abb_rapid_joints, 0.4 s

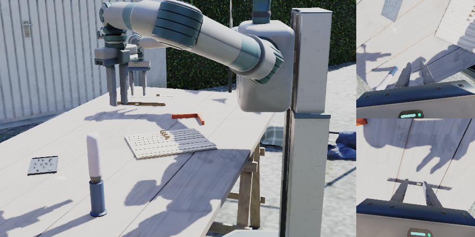R joints 82 67 -84 76 89 -88 104, 602 -595 73, -2 3 -100, 100 -9 -2, 50. L joints 125 55 -111 117 -69 89 19, 506 303 269, 0 0 -100, -62 -78 0, 32. Torso joints 621. Base. Camera 212 1625 618, 8 -95 -29, -100 -8 -2
T_ROB_R: MoveAbsJ [81.8,67.1,-84.4,76.2,89.0,-87.8,104.4], vmax, fine, tool0;
T_ROB_R: g_MoveTo 49.8;
T_ROB_L: MoveAbsJ [125.4,55.2,-111.1,117.0,-68.9,88.8,19.5], vmax, fine, tool0;
T_ROB_L: g_MoveTo 31.8;
Set_torso [621.0];
Set_base [0.0,0.0,0.0];

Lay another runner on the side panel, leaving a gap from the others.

T_ROB_R: MoveAbsJ [81.7,66.0,-85.3,71.7,87.7,-86.0,102.4], vmax, fine, tool0;
Set_base [0.1,0.0,0.0];
